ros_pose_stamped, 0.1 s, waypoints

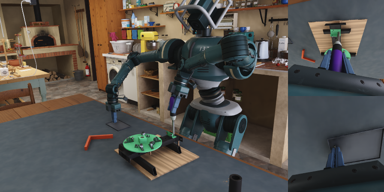R 349 -452 15, 0 0 -100, 1 100 0, 2. L 329 41 204, 34 -12 -93, 35 94 0, 29. Base. Camera 1094 800 584, -60 -75 -28, -77 63 -5
right_pose: {position: {x: 0.3488, y: -0.4517, z: 0.0151}, orientation: {x: -0.003, y: -1.000, z: 0.000, w: 0.001}}
right_gripper: {position: 0.0016}
left_pose: {position: {x: 0.3288, y: 0.0413, z: 0.2044}, orientation: {x: 0.175, y: 0.968, z: -0.031, w: 0.179}}
left_gripper: {position: 0.0290}
base: {forward: 0.0000, left: 0.0000, turn_left: 0.000}

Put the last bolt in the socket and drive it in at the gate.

right_pose: {position: {x: 0.3486, y: -0.4517, z: 0.0144}, orientation: {x: -0.003, y: -1.000, z: -0.001, w: 0.002}}
right_gripper: {position: 0.0001}
left_pose: {position: {x: 0.3286, y: 0.0412, z: 0.2045}, orientation: {x: 0.168, y: 0.969, z: -0.032, w: 0.178}}
left_gripper: {position: 0.0000}
base: {forward: 0.0000, left: 0.0002, turn_left: 0.000}
